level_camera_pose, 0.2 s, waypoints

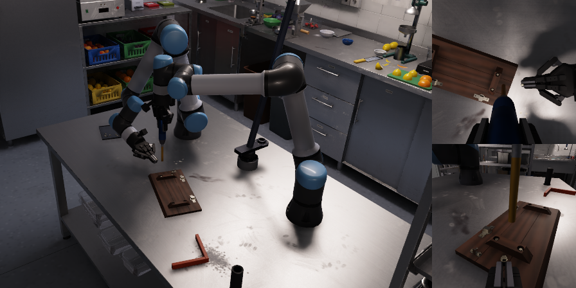R -233 1066 1700, 70 34 -62, -65 -4 -76, 2. L -182 860 1647, -1 100 0, -64 0 77, 32. Camera 1892, 3 50 87, 100 -5 0
R442767675570534438435496424002 L454715662499600500436500577032

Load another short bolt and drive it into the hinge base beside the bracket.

R448766668572526435433499426000 L454715662499600500436499577023
